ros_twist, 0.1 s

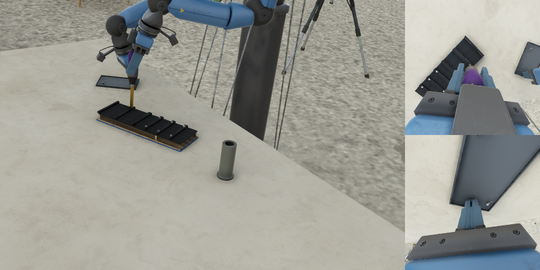R 343 -167 19, -31 5 -95, -15 -99 0, 3. L 482 44 168, 30 -18 -94, -53 -85 -2, 37. Base. Camera 1222 1280 735, -57 -67 -48, -79 61 9

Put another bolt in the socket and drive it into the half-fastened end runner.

right_twist: {linear: {x: -0.001, y: -0.001, z: 0.010}, angular: {x: 0.00, y: 0.00, z: 0.00}}
right_gripper: {position: 0.000}
left_twist: {linear: {x: 0.000, y: 0.000, z: 0.000}, angular: {x: 0.00, y: 0.00, z: 0.00}}
left_gripper: {position: 0.027}
cmd_vel: {linear: {x: 0.000, y: 0.000}, angular: {z: 0.00}}
